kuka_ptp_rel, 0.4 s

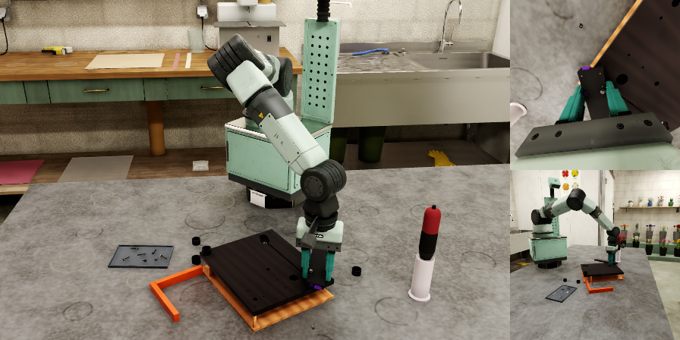R joints -21 69 45 89 -61 49 -117, 352 376 67, 0 -1 -100, 46 -89 1, 40. Camera 1141 840 712, -71 -58 -40, -63 78 0

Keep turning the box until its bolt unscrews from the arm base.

PTP_REL {A1 1.67, A2 0.79, A3 2.27, A4 1.29, A5 -2.87, A6 1.05, A7 -17.28}
GRIP(30.6)
